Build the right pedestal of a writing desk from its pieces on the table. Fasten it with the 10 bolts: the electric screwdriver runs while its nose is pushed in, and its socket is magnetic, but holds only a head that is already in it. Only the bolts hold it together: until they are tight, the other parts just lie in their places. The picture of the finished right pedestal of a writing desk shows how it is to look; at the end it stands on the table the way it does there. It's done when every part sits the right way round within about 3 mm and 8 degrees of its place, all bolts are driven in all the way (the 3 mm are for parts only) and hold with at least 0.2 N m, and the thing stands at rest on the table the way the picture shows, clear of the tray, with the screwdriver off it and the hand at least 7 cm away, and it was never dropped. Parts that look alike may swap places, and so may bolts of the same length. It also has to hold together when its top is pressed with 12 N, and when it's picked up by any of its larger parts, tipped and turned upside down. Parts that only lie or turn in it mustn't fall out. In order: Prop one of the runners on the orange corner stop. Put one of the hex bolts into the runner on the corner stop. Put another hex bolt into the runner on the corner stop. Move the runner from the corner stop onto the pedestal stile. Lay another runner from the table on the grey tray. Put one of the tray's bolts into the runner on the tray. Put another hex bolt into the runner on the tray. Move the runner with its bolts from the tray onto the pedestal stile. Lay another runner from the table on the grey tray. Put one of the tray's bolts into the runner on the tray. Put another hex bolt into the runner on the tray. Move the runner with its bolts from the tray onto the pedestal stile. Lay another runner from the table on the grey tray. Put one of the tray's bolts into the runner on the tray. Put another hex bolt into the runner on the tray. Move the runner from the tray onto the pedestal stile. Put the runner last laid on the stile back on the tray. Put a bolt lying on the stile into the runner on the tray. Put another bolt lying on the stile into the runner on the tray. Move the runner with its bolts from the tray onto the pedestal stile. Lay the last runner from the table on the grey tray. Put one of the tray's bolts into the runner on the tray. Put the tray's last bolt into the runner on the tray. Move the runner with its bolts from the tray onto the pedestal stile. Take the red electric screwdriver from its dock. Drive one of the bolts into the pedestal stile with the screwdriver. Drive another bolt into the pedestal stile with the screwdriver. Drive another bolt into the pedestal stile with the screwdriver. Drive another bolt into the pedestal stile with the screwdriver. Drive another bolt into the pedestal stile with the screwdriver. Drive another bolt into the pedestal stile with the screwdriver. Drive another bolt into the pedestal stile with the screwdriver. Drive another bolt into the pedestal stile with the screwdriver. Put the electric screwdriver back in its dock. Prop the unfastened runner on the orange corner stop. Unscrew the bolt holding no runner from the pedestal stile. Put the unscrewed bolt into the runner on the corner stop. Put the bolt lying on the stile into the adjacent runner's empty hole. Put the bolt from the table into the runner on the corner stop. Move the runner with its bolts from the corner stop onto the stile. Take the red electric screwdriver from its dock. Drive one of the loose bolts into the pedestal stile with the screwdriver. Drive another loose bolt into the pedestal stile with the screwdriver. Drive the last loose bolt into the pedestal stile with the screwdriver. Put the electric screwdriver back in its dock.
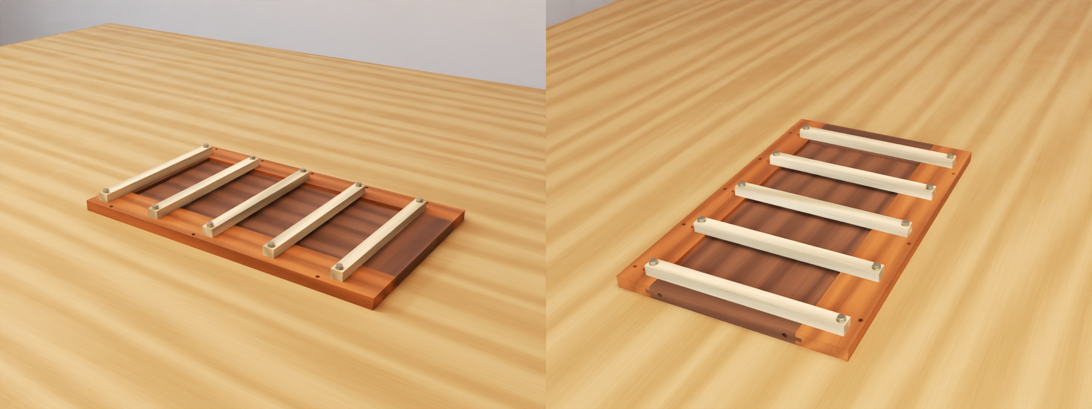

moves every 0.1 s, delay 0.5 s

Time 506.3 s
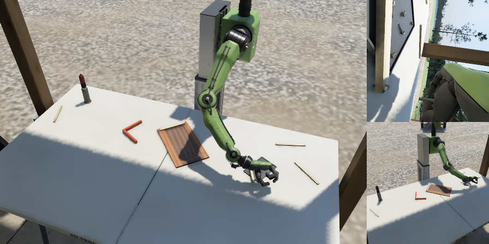C540 R604779472544543421590481539007t517531606i518562608m506543574r490540566e531720552

R500479501e500480500
R500474501e500474501
R500473501e500472501
R500473501e501473502
R499477501e502476502
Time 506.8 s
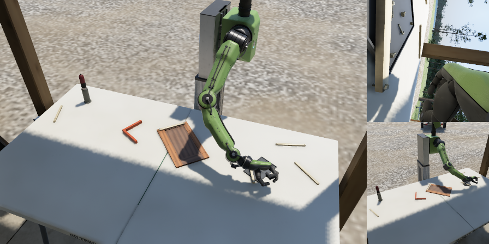C540 R604778472544543421590481540007t517531606i518562608m506543574r490540566e531718551

R499483501e502482503
R500491501
hold
hold
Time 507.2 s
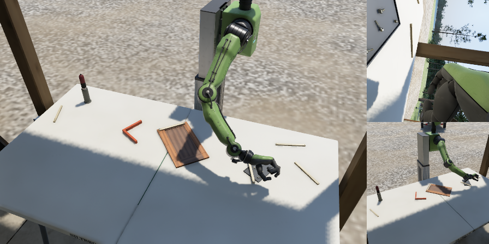C540 R604766472544544422590481540007t517531606i518562608m506543574r490540566e531707551

hold
hold
R500499501
B500500499
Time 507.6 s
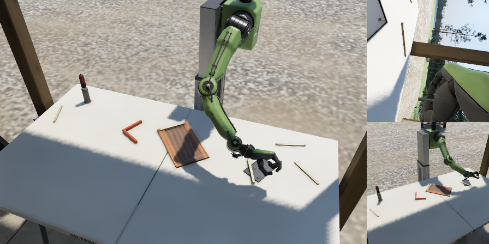C540 R604760472544543421590481540007t517531606i518562608m506543574r490540566e531702552

R496500499 B500500491
R487502494500501500500 B500500477
R476505490501502500500 B500500466
R475504492501503500500 B500500469
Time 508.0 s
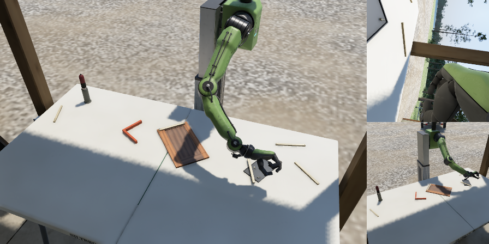C540 R604761472544543421590481540007t517531606i518562608m506543574r490540566e531702551

R493501498500501500500 B500500484
R517497505499499500500
R528496508499498500500
R521495507
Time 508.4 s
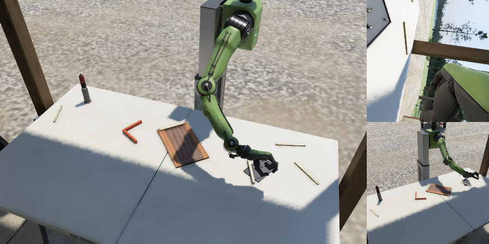C540 R592761469540544419592481535007t517531606i518562608m506544574r490540566e525702554

R509497504
hold
hold
hold
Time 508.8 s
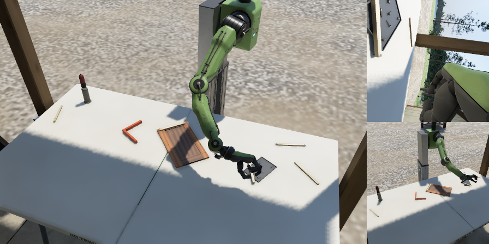C540 R584761468536544417593481531007t517531606i518562608m506544574r490540566e522702555

hold
hold
R500500500500500500500
hold
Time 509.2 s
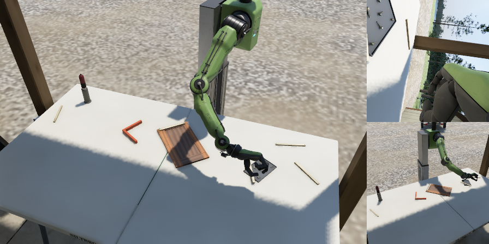C540 R588761470537543418593481532007t517531606i518562608m506543574r490540566e522702555

hold
hold
hold
hold
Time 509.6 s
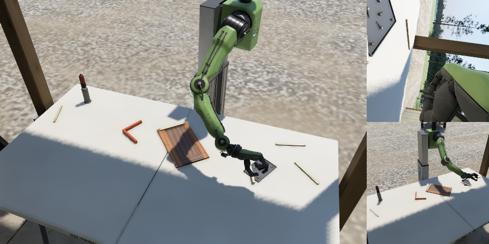C540 R588761470537543418593481532007t517531606i518562608m506543574r490540566e522702555

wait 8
R500499500
R501493497500499500500
R503486494
R503489491504503499500
R501496489509509497500
R501502488511513496500
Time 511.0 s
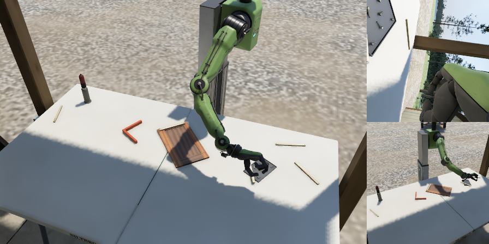C540 R588760470537543418593481532007t517531606i518562608m506543574r490540566e522702555

R500504489511514496500
R499506491511514496500
R498507492511514496500
R499507492511515495500
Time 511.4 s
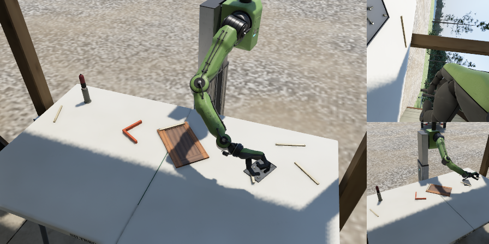C540 R589757466533548419594477525007t517531606i518562608m506543574r490540566e522699553

R499507493510515495500
R499507494510515495500
R499507495510515494500
R498507496510515494500
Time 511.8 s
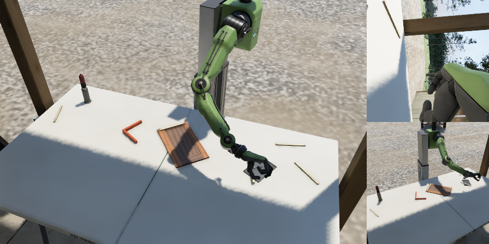C540 R587760462520560423595469500007t517531606i518562608m506543574r490540566e524701553

R498506496509515494500
R498506497509515494500
R498507498509515494500
R498506498508515494500
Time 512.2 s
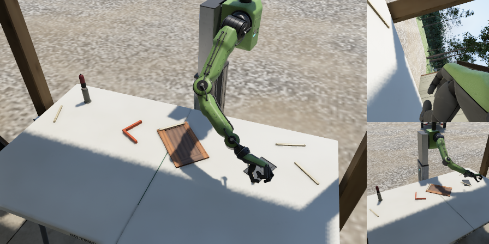C540 R586763459508571430589463474007t517531606i518562608m506543574r490540566e527703553

R498506499508515493500
R498506500508515493500
R499506500508515493500
R499505501507516494500
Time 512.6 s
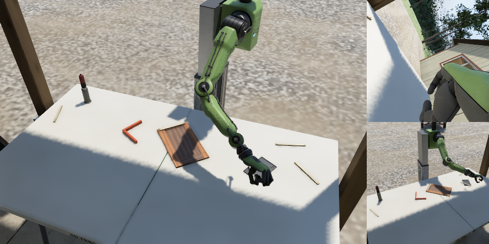C540 R585767458500580440577461449007t517531606i518562608m506543574r490540566e529705554

R499506502507516494500
R499505502507516493500
R499506503507516493500
R500505503506516493500
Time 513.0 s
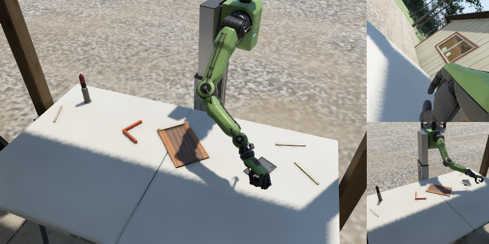C540 R584770458497587450559461429007t517531606i518562608m506543574r490540566e532707554

R500504504506516493500
R499504505506516494500
R499504505506517494500
R500504506505517494500
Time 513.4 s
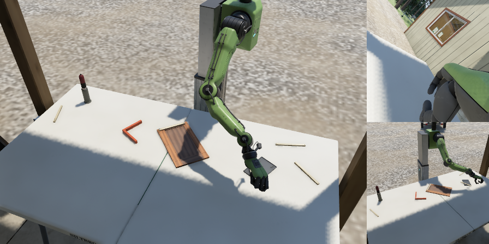C540 R583773459495592461535465413007t517531606i518562608m506543574r490540566e535710555

R500504507505516494500
R500503508505517494500
R500503508504517494500
R501503509504517494500
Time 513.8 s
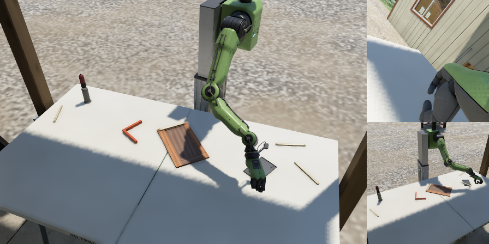C540 R582775461496596471509471405007t517531606i518562608m506543574r490540566e538712555

R501503509504517494500
R501502509504518495500
R500502510504518495500
R501502512503518496500
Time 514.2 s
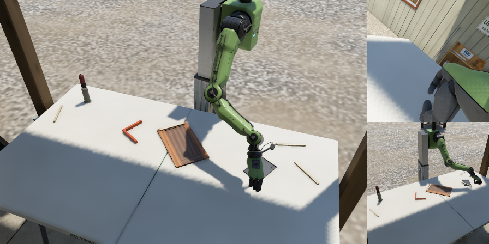C540 R582777465499598479482479404007t517531606i518562608m506543574r490540566e542713555

R501502512503518496500
R502501512503518496500
R502501513503518497500
R502501514503518497500
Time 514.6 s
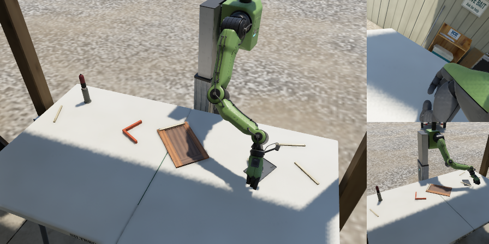C540 R582778469503599484455487412007t517531606i518562608m506543574r490540566e546715556

R502500515502518497500
R502500516502518498500
R502500516502518499500
R502500517503519499500
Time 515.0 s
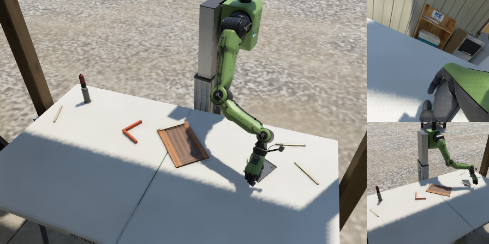C540 R583779475505599487432494427007t517531606i518562608m506543574r490540566e550717556

R503500519502519500500
R503499520502518500500
R502500521502518501500
R502502523502519502500
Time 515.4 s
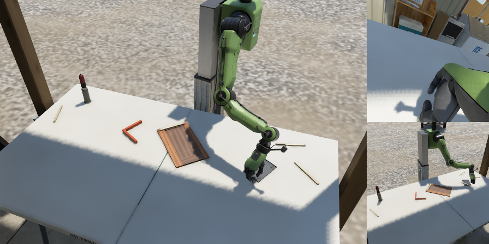C540 R583779482505599489415499448007t517531606i518562608m506543574r490540566e554718557

R502504524503518502500
R501511526504515503500
R499519526505512503500
R498520521505508503500
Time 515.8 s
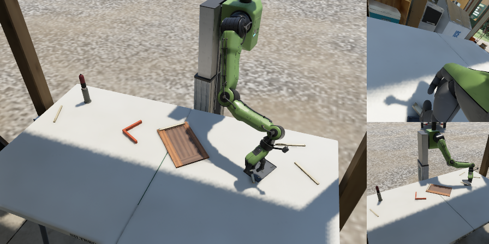C540 R584779491503600491403500474007t517531606i518562608m506543574r490540566e559720558

R498516513503504502500
R499509506
R499503503501500500500
R500500501
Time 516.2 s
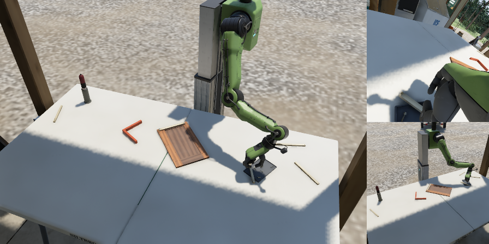C540 R584784503497600496400497497007t517531606i518562608m506543574r490540566e564722561

hold
hold
hold
R500500500
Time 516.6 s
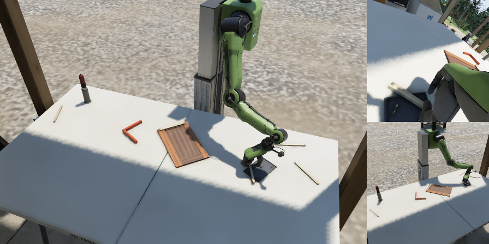C540 R583789506495600499400495501007t517531606i518562608m506543574r490540566e566723562

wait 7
R500501500
R502507499500500499500
R504514499500500498500
R504515499500500498500
R503512500500500498500
R502506500
hold
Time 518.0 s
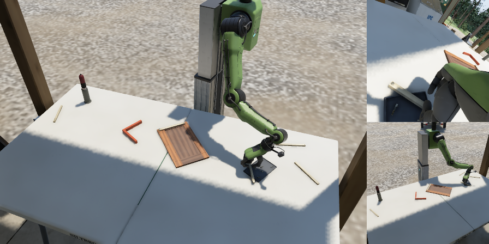C540 R584789506496600499400496501007t517531606i518562608m506543574r490540566e567723562

hold
hold
hold
hold
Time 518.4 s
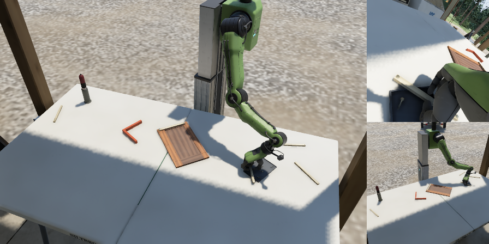C540 R585795506499600500400499501007t517531606i518562608m506543574r490540566e569723562

R500501500
R500502500
R500502500
R500502500
hold
R500501500
Ri499501500
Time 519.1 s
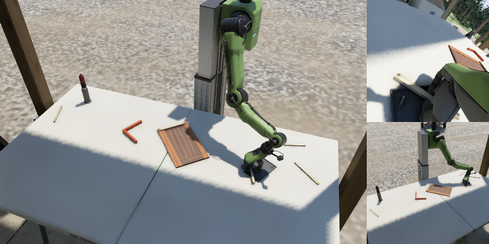C540 R585796506499600500400499501007t517531606i518562608m506543574r490540566e569723562

hold
hold
Ri500501500
hold
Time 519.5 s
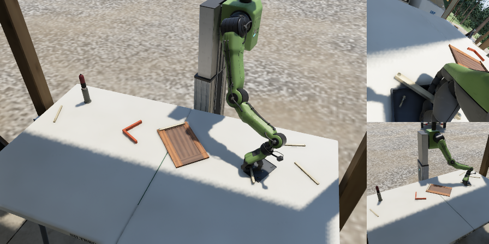C540 R585796506499600500400499501007t517531606i518562608m506543574r490540566e569723562

Rt500505500i500495500
hold
R501501500500500500500
Ri500495500
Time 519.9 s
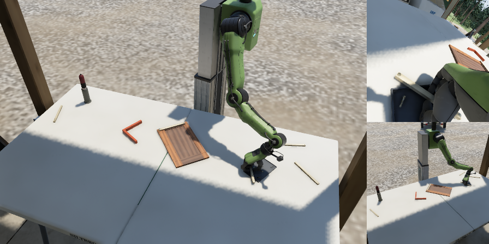C540 R585796506499600500400499501007t517531606i518563608m506543574r490540566e569723562

Rt500499499i500498499
Rt501501498i501497498m500500497r500500497
hold
Rt501504499i501497499m500500497r500500497
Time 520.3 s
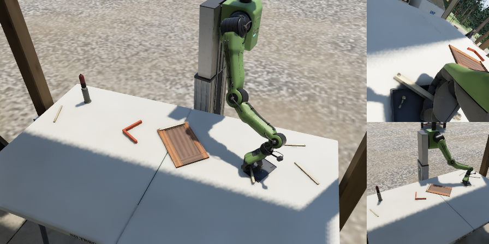C540 R585796506499600500400499501001t517535606i518559608m506543574r490540566e569723562

Rm500500497r500500497
Rm500500497
Ri500496499m500500497r500500497
Rm500500497r500501497
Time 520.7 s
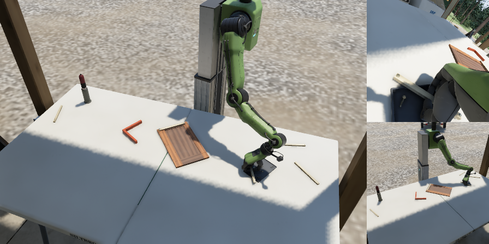C540 R585796506499600500400499501001t518534605i519557607m506544572r490540563e570723562

Rm500500497
hold
Rm500501498r500501499
hold
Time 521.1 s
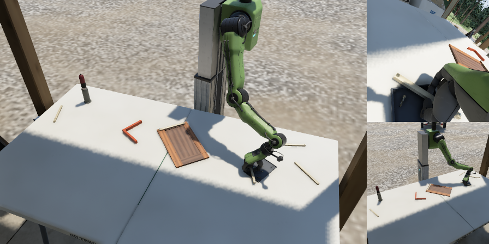C540 R585796506499600500400499501000t518535606i519557608m506544568r490540560e570723562

R500498500
R500494500500500501500i501496498
R500489500
R500485500500500502500
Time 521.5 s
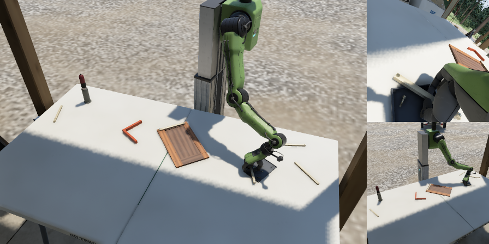C540 R585796506499600500400499501000t518535606i518557608m506544565r490541558e570723562

R500484500
R500486500499500501500
R500491500
R500496500
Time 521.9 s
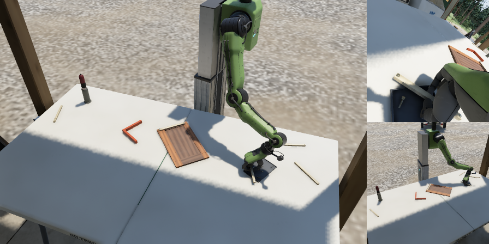C540 R585794506498600500400498501001t518535606i519557608m506545564r490542557e569723562

hold
hold
hold
hold
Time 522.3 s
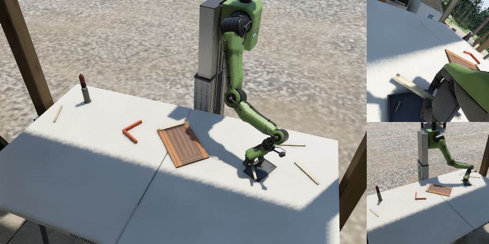C540 R585788506497600499400497501001t518535606i519557608m506545564r490542557e567723562

hold
hold
hold
hold
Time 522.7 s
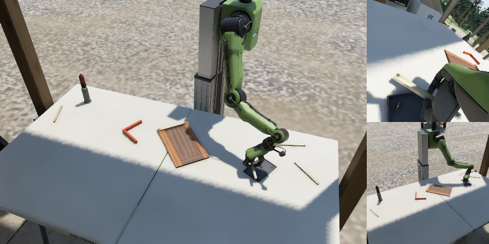C540 R585788506496600499400496501001t518535606i519557608m506545564r490542557e567723562

hold
hold
hold
hold
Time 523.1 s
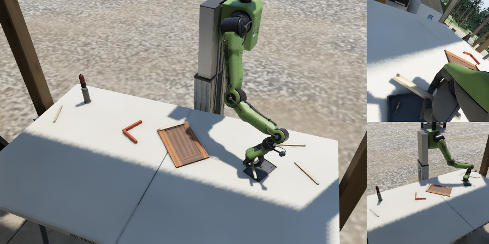C540 R585788506496600499400496501001t518535606i519557608m506545564r490542557e567723562

hold
hold
hold
hold
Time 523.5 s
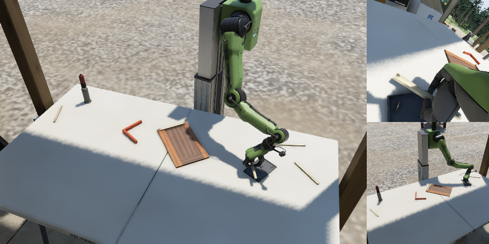C540 R585788506496600499400496501001t518535606i519557608m506545564r490542557e567723562

hold
hold
hold
hold
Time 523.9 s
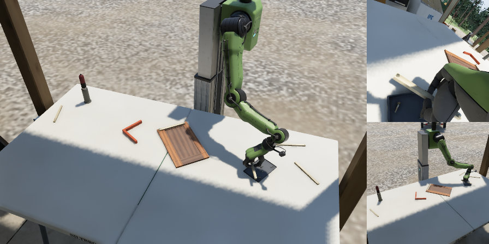C540 R585788506496600499400496501001t518535606i519557608m506545564r490542557e567723562

hold
hold
Rt500503499
hold
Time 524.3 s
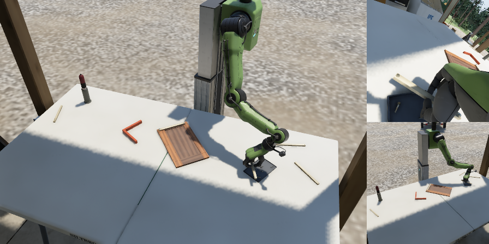C540 R585788506496600499400496501001t518535606i519557608m506545564r490542557e567723562

hold
hold
hold
hold
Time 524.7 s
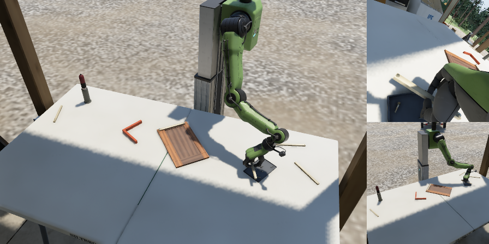C540 R585788506496600499400496501001t518535606i519557608m506545564r490542557e567723562

hold
hold
hold
hold
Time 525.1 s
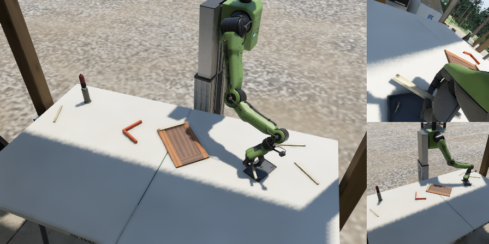C540 R585788506496600499400496501001t518535606i519557608m506545564r490542557e567723562

hold
hold
hold
hold
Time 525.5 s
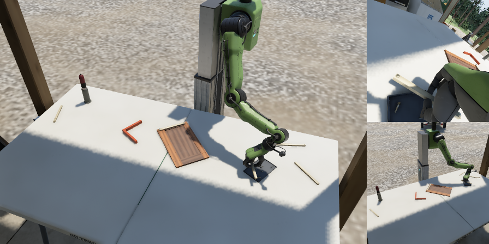C540 R585788506496600499400496501001t518535606i519557608m506545564r490542557e567723562

hold
hold
hold
hold
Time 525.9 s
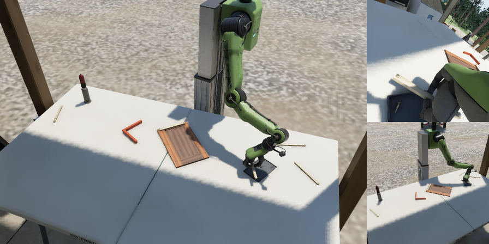C540 R585788506496600499400496501001t518535606i519557608m506545564r490542557e567723562

hold
hold
hold
hold
hold
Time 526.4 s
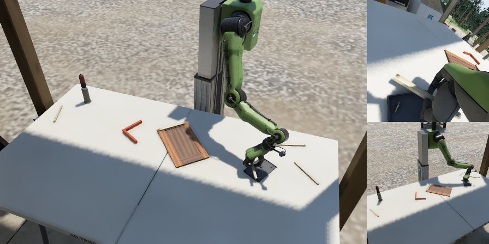C540 R585788506496600499400496501001t518535606i519557608m506545564r490542557e567723562

hold
hold
hold
hold
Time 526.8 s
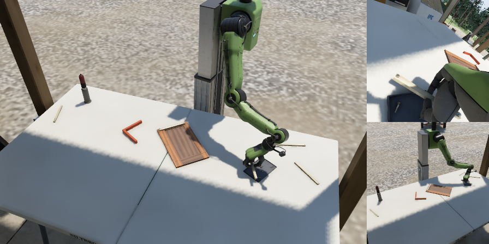C540 R585788506496600499400496501001t518535606i519557608m506545564r490542557e567723562

hold
hold
hold
hold
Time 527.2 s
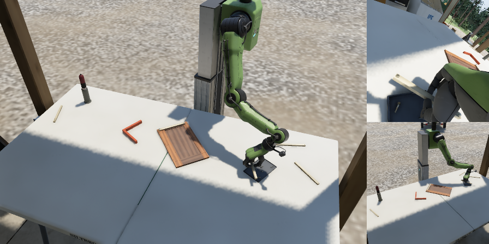C540 R585788506496600499400496501001t518535606i519557608m506545564r490542557e567723562

hold
hold
hold
hold
